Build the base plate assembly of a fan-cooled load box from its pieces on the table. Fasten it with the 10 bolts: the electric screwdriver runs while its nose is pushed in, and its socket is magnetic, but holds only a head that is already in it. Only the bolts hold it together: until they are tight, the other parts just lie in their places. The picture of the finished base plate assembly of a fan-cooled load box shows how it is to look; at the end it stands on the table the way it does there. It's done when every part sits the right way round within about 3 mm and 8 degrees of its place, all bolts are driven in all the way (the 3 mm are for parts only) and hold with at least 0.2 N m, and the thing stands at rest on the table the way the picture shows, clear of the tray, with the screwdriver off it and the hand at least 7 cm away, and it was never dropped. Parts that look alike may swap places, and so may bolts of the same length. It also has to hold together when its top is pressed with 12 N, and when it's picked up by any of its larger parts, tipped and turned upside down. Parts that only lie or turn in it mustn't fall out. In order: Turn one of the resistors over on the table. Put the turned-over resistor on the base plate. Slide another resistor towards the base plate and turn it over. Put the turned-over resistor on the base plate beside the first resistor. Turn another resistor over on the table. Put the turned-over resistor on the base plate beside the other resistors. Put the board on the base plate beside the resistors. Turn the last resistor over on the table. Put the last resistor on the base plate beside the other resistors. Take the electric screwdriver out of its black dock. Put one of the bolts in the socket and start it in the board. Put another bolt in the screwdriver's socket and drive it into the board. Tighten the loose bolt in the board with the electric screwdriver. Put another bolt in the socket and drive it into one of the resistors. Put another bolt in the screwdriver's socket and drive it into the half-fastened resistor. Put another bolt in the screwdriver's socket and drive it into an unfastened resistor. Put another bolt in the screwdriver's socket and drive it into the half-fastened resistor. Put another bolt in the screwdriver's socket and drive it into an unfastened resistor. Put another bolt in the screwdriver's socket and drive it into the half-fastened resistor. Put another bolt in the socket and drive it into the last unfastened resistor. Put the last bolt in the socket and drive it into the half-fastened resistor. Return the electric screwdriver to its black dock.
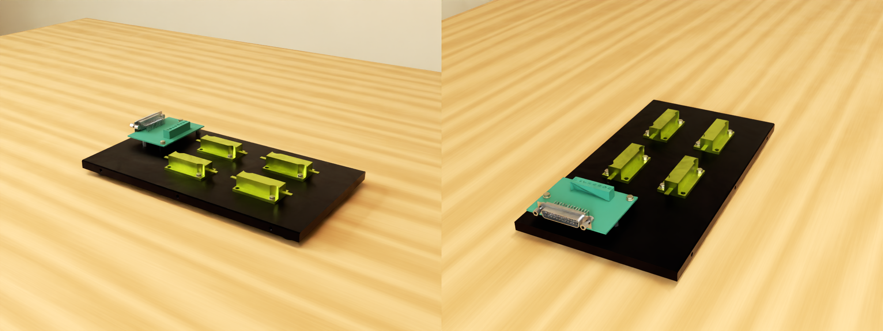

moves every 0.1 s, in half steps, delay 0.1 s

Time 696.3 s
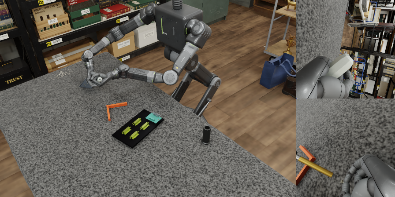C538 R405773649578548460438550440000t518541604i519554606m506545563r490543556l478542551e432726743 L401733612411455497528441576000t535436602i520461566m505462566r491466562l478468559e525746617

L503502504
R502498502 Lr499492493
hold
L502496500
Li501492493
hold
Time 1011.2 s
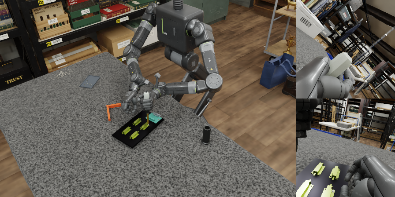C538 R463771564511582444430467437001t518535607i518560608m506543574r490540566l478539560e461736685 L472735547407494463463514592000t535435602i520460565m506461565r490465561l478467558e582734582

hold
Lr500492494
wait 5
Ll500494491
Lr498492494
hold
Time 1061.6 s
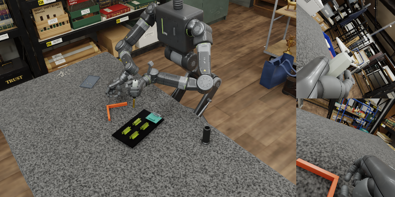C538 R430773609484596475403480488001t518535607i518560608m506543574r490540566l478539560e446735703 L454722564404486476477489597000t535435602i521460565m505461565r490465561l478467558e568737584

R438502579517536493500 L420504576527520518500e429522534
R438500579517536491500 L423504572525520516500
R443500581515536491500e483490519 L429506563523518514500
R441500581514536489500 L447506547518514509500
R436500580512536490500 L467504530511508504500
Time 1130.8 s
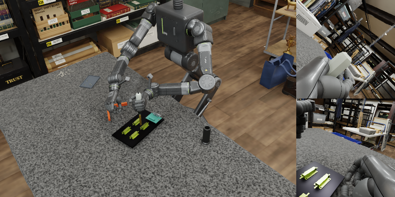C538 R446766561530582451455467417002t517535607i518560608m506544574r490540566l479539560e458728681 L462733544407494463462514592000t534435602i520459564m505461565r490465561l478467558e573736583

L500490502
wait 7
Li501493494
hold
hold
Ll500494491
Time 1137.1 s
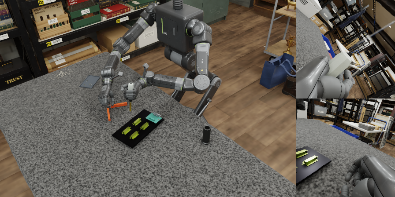C538 R431769582526587459459472413002t517535607i518560608m506544574r490540566l479539560e442728699 L450723559404488474474493596000t534435602i520459564m505461565r491465561l478467558e564737584

R441500595513494508500 L431502583527522518500e443520532
R437502598513496508500 L432506580527520518500
R439504597511496506500 L437508573525518514500
R440508599511496506500 L449510559520516513500i500493494r498492495
R440508599512494508500 L467508542513512508500
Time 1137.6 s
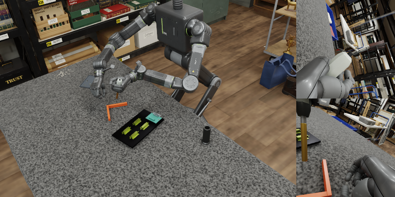C538 R415770606521593469464478409002t517535607i518560608m506544574r490540566l479539560e434727718 L432723579404477487495468594000t534435602i520459564m505461565r491465561l478467558e549742592

R439506597512494508500t500501499i500498499 L484506523507506505500l500494491e485502509
R441506597512496508500t501503498i501496498m500500498r500500499l500500498 Lm500491495
R441506595512496508500t501506497i501494497m500500497r500500497l501500497 L500498502
R439504595512496510500t501508496i501493496m500500497 Lr499492494
R439504595514496510500t501505498i501495498m500500497r500500497l501501497
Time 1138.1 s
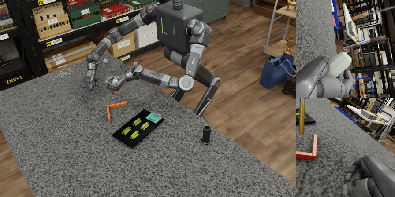C538 R399773631515597479469485406000t518538605i519557606m506544572r490540565l479539558e430724735 L427725585404473490501461592000t534435602i520459565m506461565r490465561l478467558e546743595

R441504597513496508500t500503499m500500497r500500497
R441502597512496508500i500498500m500500497l500500498e495478543
R439502597512496508500t499496503i499504503m500499504r500499503l500499503
R434502600512496510500t499497503i499502503m500500502r500500503l500500502 Li501494493
R437506598512496508500m500500502r500500502l500500502
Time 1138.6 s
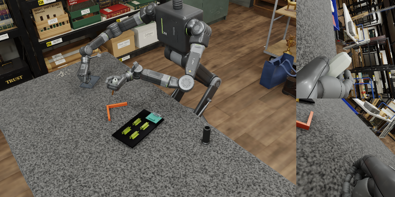C538 R383774656508599490473492404000t518541604i519554606m506543569r490540561l479540556e429719746 L427725585404473490501462592000t534435602i520459565m506461565r490465561l478467558e546743595

R443508593512496508500t500504501i501496501m500501503r500500502l500500502 Lr500492494
R450508588510496509500t500501499i500499499r500500502 Lm500492495
R461508569508496509500t501508496i501493496m500500501r500501500l500500501
R478514540505498505500t502514491i502487491m500500497r500500498l500500498
R492514513t503520487i504482488r500500497
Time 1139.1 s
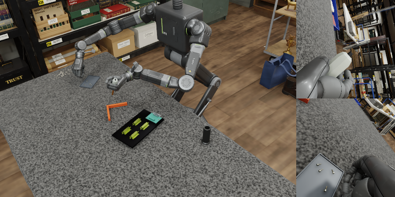C538 R368777679501600498477499403000t518541606i519554607m506543574r490540565l479539559e429717752 L427725585404473490501462592000t534435602i521459564m506461565r491465561l478467558e546743595

R500508502m500500497r500500497l501500497
Rm500500497r500500497 Lm499492495
Rt503519486i504483487m500500497r500500497l501501498 Lr498492495
Rm500500497r500500497l500500498
Rm500500497l500500498
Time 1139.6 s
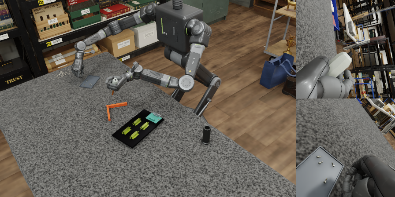C538 R367779681500600499477499403000t518543606i519552607m506543568r490540561l479540555e429718752 L427725585404473490501462592000t534435602i521459564m505461565r491465561l478467558e546743595

Rm500500497r500501497l500500498
Rm500500497l500501498
Rm500501498l500501498
Rm500501498r499501499
Rr499501499l500501499 Ll501493491
Rm500501499r499501499
Rr500501499l500501499
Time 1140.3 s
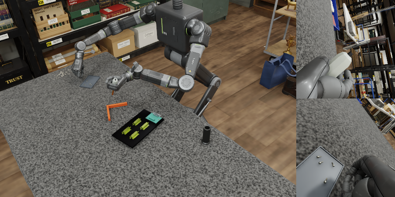C538 R367779681500600499477499403000t517543606i519552607m506545563r490542556l478542551e429718752 L427725585404473490501462592000t534435602i521459564m505461565r490465561l478467558e546743595

Rr500501499
Li500493494r499492494
Rr500501500 Ll500494491
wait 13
Lm500491495
hold
Li501494493r500492495
hold
hold
hold
hold
hold
Lr498492494
hold
Li500493493
Ll500493492
hold
Lr499492495
hold
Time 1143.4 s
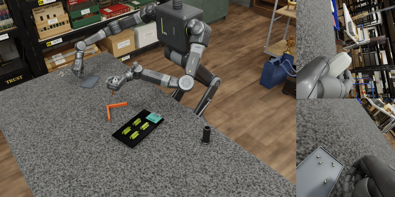C538 R367779681500600499477499403000t517543606i519552607m506545563r490543556l478542551e429718752 L427725585404473490501462592000t534435602i520459564m506461565r490465561l478467558e546743595

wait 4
Lm500492495
hold
Ll500494491
hold
hold
Lr499492494
Lm499492495
hold
R504500499 Li500493494
R510506496
R517516493502500500500
R525526492
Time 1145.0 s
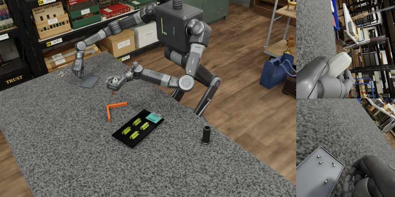C538 R367780681500600499477499403000t517543606i519552607m506545563r490543556l478542551e429718752 L427725585404473490501462592000t534435602i520459564m505461565r490465561l478467558e546743595

R527532493502500502500e505508505
R521530494
R514522498
R508512497 Lm500492495
R504504497 Li501494493
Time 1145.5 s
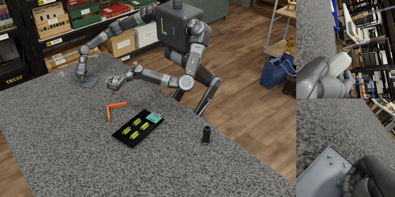C538 R372788679500600501477501403000t517543606i519552607m506545563r490543556l478542551e431720752 L427725585404473490501462592000t534435602i520459565m505461565r490465561l478467558e546743595

R504498497
R506498499500506500500
R508498501500520500500
R511498502500530500500
R511496502500536500500
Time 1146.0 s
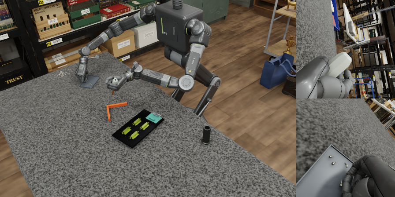C538 R373789679500600501472501404000t517543606i519552607m506545563r490543556l478542551e431721754 L427725585404473490501462592000t534435602i521459564m505461565r490465561l478467558e546743595

R510496500500536500500
R508496499500536500500
R508496499500536500500
R510498500500536500500
R510498500500538500500
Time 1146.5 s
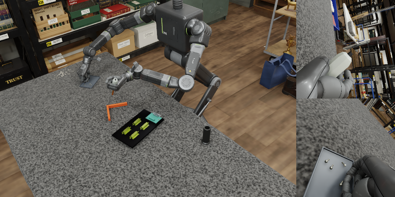C538 R374789679500600501444501417000t517543606i519552607m506545563r490543556l478542551e432719759 L427725585404473490501462592000t534435602i521459564m505461565r490465561l478467558e546743595

R510498498500538500500
R510496496500536500500
R510498496500536500500
R510500498500536500500e501508494
R508498499500536502500
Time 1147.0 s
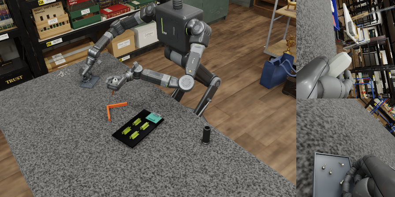C538 R376789679501600501420501440000t517543606i519552607m506545563r490543556l478542551e434722760 L427725585404473490501462592000t534435602i521459564m505461565r490465561l478467558e546743595

R510498496500536502500
R510498496500538500500 Li500493494
R509498494500536500500
R507498495500536500500
R507496495500530500500
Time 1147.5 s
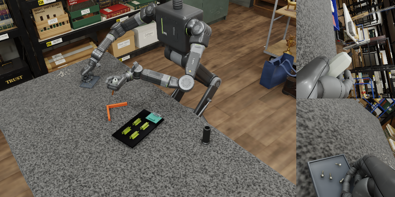C538 R378789678500600500405500468000t517543606i519552607m506545563r490543556l478542551e434725757 L427725585404473490501462592000t534435602i520459564m505461565r490465561l478467558e546743595

R504492497
R502482498502502500500
R500472498500494500500 Ll501493491
R500470498498484498500
R498478500496472499500
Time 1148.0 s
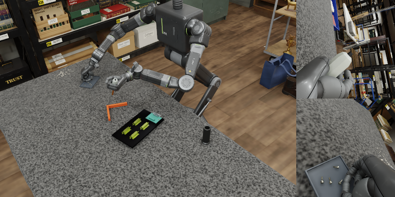C538 R378786677500600500402501479000t517543606i519552607m506545563r490543556l478542551e434726754 L427725585404473490501462592000t534435602i520459564m505461565r490465561l478467558e546743595

R498488500493464497500
R496492501493460497500
R496492499493460497500t503516489i503485490m500500499r500501499 Ll500494491
R495490497493460497500t503518487i504483488
R497490496493460497500t503517488i503485489m500500501r499500500
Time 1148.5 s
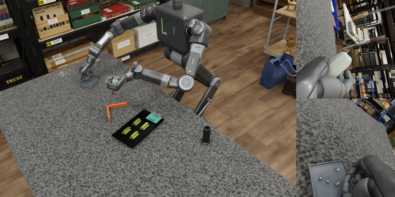C538 R377783677504600497413501451000t517543606i519552607m506545562r490543556l478542551e433722760 L427725585404473490501462592000t534435602i520459565m505461565r490465561l478467558e546743595

R496488499493460497500t502510493i502491494m500499505r500497503l500500502
R496490499493460495500t500500498i500500499m500498508r500498505l501498506 Li501494493
R495490497493460495500t500495500i499504501m500499510r500498509
R495492495495460495500i499505501r500499507l500499504
R497492494495460495500t500496501m500500505l500500502
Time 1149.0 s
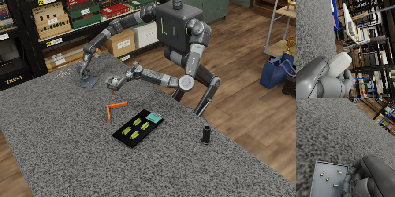C538 R376781676509599493435501424000t517541605i519553607m506543569r490541561l479540555e432719760 L427725585404473490501462592000t534435602i521459564m505461565r490465561l478467558e546743595

R497490496495460495500t500497501i500503500m500500502r500500502l500500502
R497490496497460494500i500501500
R496490499497460494500t500498500i500502500r500500501
R495492497497462494500l500500501
R498494498497468496500
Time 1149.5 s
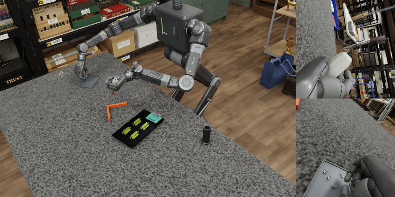C538 R374780675517598494464501407000t517536607i519558608m506543574r490541566l479540558e430720751 L427725585404473490501462592000t534435602i521459564m505461565r490465561l478467558e546743595

R499494496498478498500t500499500l500499501
R502494498498488498500
hold
hold
Li500493494
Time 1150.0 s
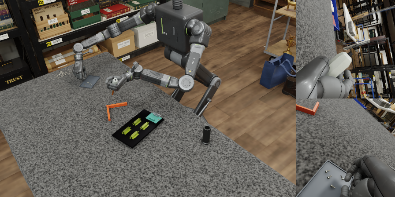C538 R374779675520598495481499402001t517535606i518559608m506543574r490540566l478539559e428719743 L427725585404473490501462592000t534435602i521459564m505461565r490465561l478467558e546743595

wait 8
Lr498492495
hold
hold
hold
hold
hold
Lr499492495
hold
Li500494493
Ll500493492
hold
Lr500492494
hold
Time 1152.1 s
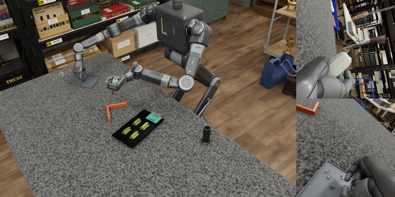C538 R374779675520598495481499402001t517535606i518559608m506543574r490540566l478539559e428719743 L427725585404473490501462592000t534435602i520459564m505461565r491465561l478467558e546743595

hold
Li501494493
hold
Ll500494491
hold
hold
Lr498492494
hold
hold
hold
Li500493494
hold
hold
Lr499492495
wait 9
R506502499502502500500
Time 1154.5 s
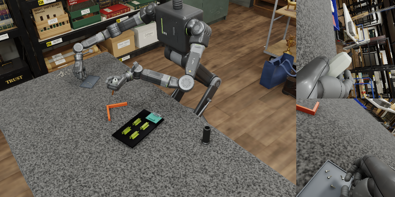C538 R374779675520598495481499402001t517535606i518559608m506543574r490540566l478539559e428719743 L427725585404473490501462592000t534435602i520459564m505461565r490465561l478467558e546743595

R510510498502504500500
R516524497502508500500
R522534498500512502500e510514523
R520534499500510502500
R512526502500506500500
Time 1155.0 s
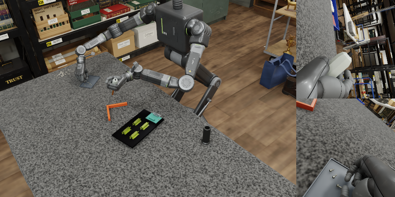C538 R377785674520598495475500403001t517535606i518559608m506543574r490540566l478539559e430721746 L427725585404473490501462592000t534435602i520459564m505461565r490465561l478467558e546743595

R506516499
R506510499500502500500 Ll501493491
R504508499 Li501494493r500492494
R502510502
R502514502
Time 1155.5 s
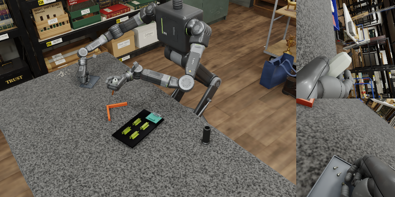C538 R378789674520598494473500404001t517535606i519559607m506543574r490540566l478539559e431723746 L427725585404473490501462592000t534435602i521459564m505461565r491465561l478467558e546743595

R502516502t500501501i500499501
R502516502t500504501i500496501
R502516502 Lr498492494
Ri500496501 Ll500494491
R505516503i500497501
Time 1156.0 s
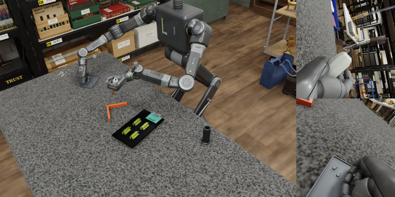C538 R377789674520598494473499404000t518539605i519555606m506543574r490540566l478539559e431724745 L427725585404473490501461592000t534435602i521459564m506461565r491465560l478467558e546743595

R505514503i500497501
R505510503t499497501i500501501
R505504503t500503498i501496498m500500498r500500498l501500499
R505498503t501508495i502492495m500500497r500500497l501500497 Ll500493492
R505488503t501510494i502490494m500500497 Li500493494r499492495
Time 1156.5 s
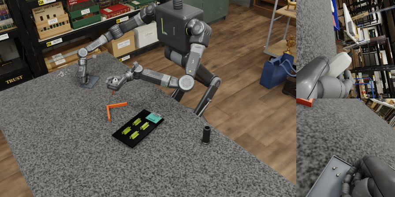C538 R377789674520598494473500404000t518539604i520553606m506543573r490540565l479539559e431724745 L427725585404473490501461592000t534435602i521459564m506461565r490465560l478467558e546743595

R504480501m500500497r500500497
R504474501t501511494i501489494m500500497r500500497l501501498
R504470501m500500497l501501498
R502470502m500500497r500500497l500501498
R502470500t501512493m500500497l500500498
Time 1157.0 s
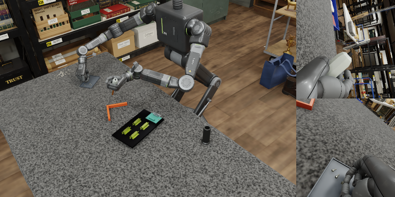C538 R378784674520598495473500404000t518539605i519552607m507543568r490540561l479540555e430722748 L427725585404473490501462592000t534435602i520459564m505461565r490465561l478467558e546743595

R502478500m500500497r500501497l500500498
Rm500500497l500500498
Rr500501498l500501498
Rm500501498r500501498
hold
Rm500501499r499501499l500501499
Ri502489492m500501499r499501499
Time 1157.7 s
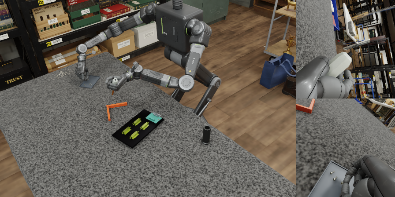C538 R378781674520598495473500404000t518539605i519552607m507544563r490542557l479541551e430721749 L427725585404473490501462592000t534435602i520459564m505461565r490465561l478467558e546743595

hold
Rr500501499 Ll499494491
hold
R504490499 Li500494493
R504478499
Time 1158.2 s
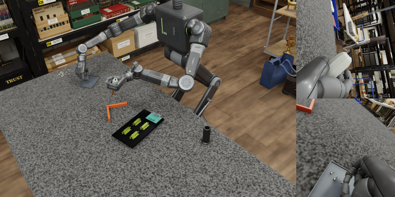C538 R378781674520598495473500404000t518539605i520552607m507545563r490543556l478542551e430721749 L427725585404473490501462592000t534435602i520459564m505461565r490465561l477467558e546743595

R507470493503504495500 Ll500493491
R517474483506512485500
R526484473508520476500 Ll501493491
R530492471509524472500
R531494468509526470500e492494479
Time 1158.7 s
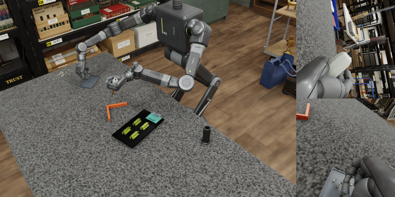C538 R381777671531595496464508407000t518539605i520552607m507545563r490543556l478542551e429719748 L427725585404473490501462592000t534435602i520459564m505461565r490465561l478467558e546743595

R532496470507526470500
R534496472505526469500 Lr499492494
R533494470505526469500
R534496472503526469500 L499496504502502500500l500494491
R534494472501526469500 L490498514506504501500
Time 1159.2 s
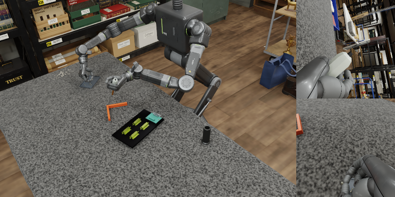C538 R390776663554584492448526418000t518539605i520552607m507545563r490543556l478542551e428719744 L427725585404473490501462592000t534435602i520459564m505461565r490465561l478467558e546744595

R534496472499526468500 L476500528511506506500
R533494470499526468500t502512493 L459504547516510510500
R533496470497526468500 L444510564520516513500i501494493
R533494470495526468500 L431516572523518516500e446504552
R534496472493526471500 L429520573525518516500
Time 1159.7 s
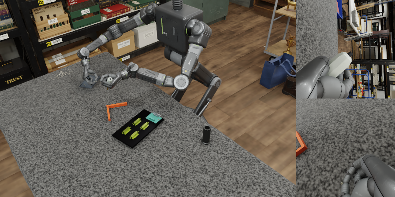C538 R399774655572565476440541431000t518539605i520552607m507545562r490543556l478542551e429722742 L417726596406466495513451586000t534435602i520459564m505461565r490465561l478467558e539745601

R532494472493524473500 L431522572525518514500
R527498479494520477500 L448524564518514511500
R520498485495514483500 L470524550511508504500i500493494m499491495
R513498492496508490500 L488524535e484502525
R507496495499504496500 L497516521
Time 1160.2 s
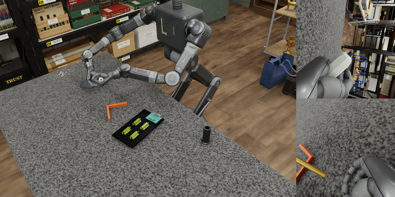C538 R405774649578548460438550439000t518539605i520552607m507545562r490543556l478542551e432726743 L403732611409457500528441576000t534435602i520459564m505461565r490465560l478467558e527746615

L500508510
L501500504500500500500
hold
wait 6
Lr499492495
Lm500492495
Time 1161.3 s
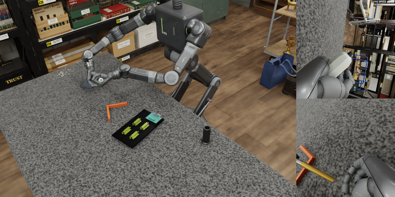C538 R405773649578548460438551440000t518539605i520552607m507545563r490543556l478542551e432726743 L403734613409458500528441576000t534435602i520459564m505461565r490465561l478467558e527747617

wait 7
Li501494493
hold
hold
hold
hold
hold
Ll501493492
hold
Li500493494
Rt502511494 Lm500491495
Ll500493492
hold
hold
hold
hold
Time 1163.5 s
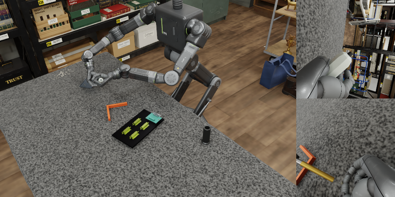C538 R405773649578548460438551440000t518539605i520552607m507545562r490543556l478542551e432726743 L403734613409458500528441576000t534435602i520459565m506461565r491465561l478467558e527747617

hold
Ll500494491
Lm500492495r498493494
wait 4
Lr499492494
Li501494493
hold
hold
Lr499492494
Ll500494492
hold
hold
R502498500499502504500 Lm499492495
R502496500497506509500
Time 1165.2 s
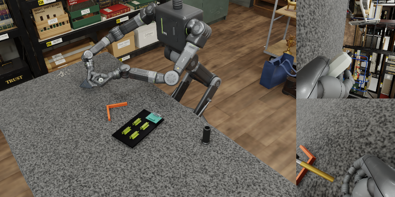C538 R405773649578548460438551440000t518539605i520552607m507545563r490543556l478542551e432726743 L403734613409458500528441576000t534435602i521459564m506461565r490465560l478467558e527747617

R504494499496512515500
R506492499493516521500
R506494499492520526500e507490552 Li500493494
R506492499491524530500 Lr500492495
R508492501491526530500
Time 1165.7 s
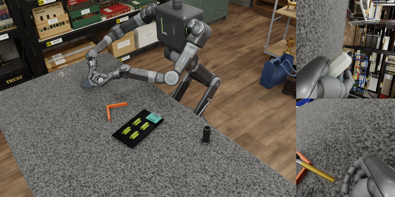C538 R405773648566556450425539446000t518539605i520552607m507545562r490543556l478542551e433725752 L403734613409457500528441576000t534435602i521459564m505461565r490465560l478467558e527747617

R510494500491526530500
R508494499491524528500
R508492497492522526500
R507494495493516521500
R506494497494512515500 Lr498492494
